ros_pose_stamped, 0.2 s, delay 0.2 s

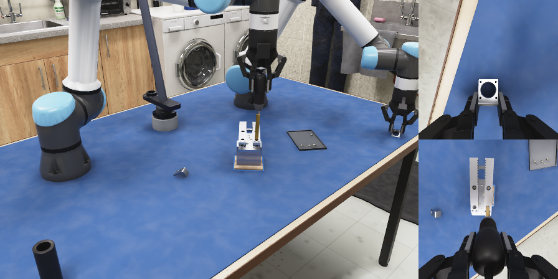R 454 17 271, 0 -1 -100, 71 71 -1, 35. L 635 571 28, 0 0 -100, -93 -37 0, 25. Camera 1119 -760 592, -68 59 -44, 66 75 -1
right_pose: {position: {x: 0.4541, y: 0.0169, z: 0.2711}, orientation: {x: -0.383, y: -0.924, z: 0.004, w: 0.000}}
right_gripper: {position: 0.0345}
left_pose: {position: {x: 0.6349, y: 0.5711, z: 0.0283}, orientation: {x: -0.828, y: 0.561, z: 0.000, w: 0.000}}
left_gripper: {position: 0.0249}

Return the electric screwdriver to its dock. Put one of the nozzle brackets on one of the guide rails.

right_pose: {position: {x: 0.4542, y: 0.0169, z: 0.2631}, orientation: {x: -0.383, y: -0.924, z: 0.003, w: 0.000}}
right_gripper: {position: 0.0249}
left_pose: {position: {x: 0.6347, y: 0.5713, z: 0.0284}, orientation: {x: -0.828, y: 0.561, z: 0.000, w: 0.000}}
left_gripper: {position: 0.0000}
